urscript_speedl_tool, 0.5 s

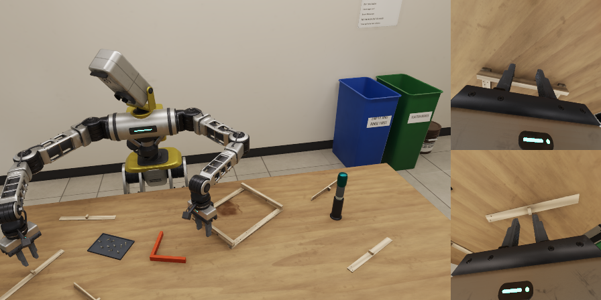R -706 862 787, 0 100 0, -48 0 -88, 27. L -112 874 919, 0 100 0, -69 0 72, 43. Base. Camera 931, -2 50 87, 100 4 0

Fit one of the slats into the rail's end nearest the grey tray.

speedl(in_tool([0.003, 0.014, 0.047, 0.00, 0.00, 0.00]), a=5) # right
rq_move(192) # right
speedl(in_tool([0.000, 0.000, 0.000, 0.00, 0.00, 0.00]), a=5) # left
rq_move(155) # left
set_base([0.000, 0.000, 0.000])
